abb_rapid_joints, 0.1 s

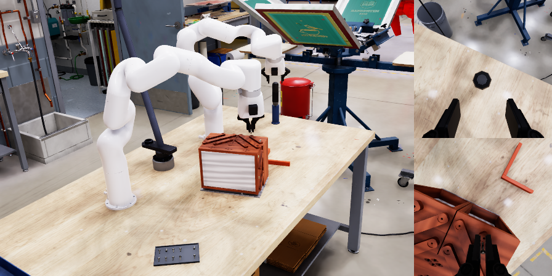R joints 25 17 23 94 4 69 -86, 423 98 249, -12 14 -98, 74 67 0, 6. L joints -31 -29 -19 142 -43 61 -93, 219 688 270, -22 45 -87, 90 44 0, 62. Camera 1299 -1315 907, -57 73 -39, 80 59 -7
T_ROB_R: MoveAbsJ [25.5,17.3,23.5,93.9,4.1,68.8,-86.0], vmax, fine, tool0;
T_ROB_R: g_MoveTo 6.3;
T_ROB_L: MoveAbsJ [-31.1,-29.3,-18.8,141.8,-43.1,61.1,-92.9], vmax, fine, tool0;
T_ROB_L: g_MoveTo 62.4;

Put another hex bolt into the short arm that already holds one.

T_ROB_R: MoveAbsJ [25.6,17.8,23.5,94.3,4.0,68.0,-85.9], vmax, fine, tool0;
T_ROB_R: g_MoveTo 5.4;
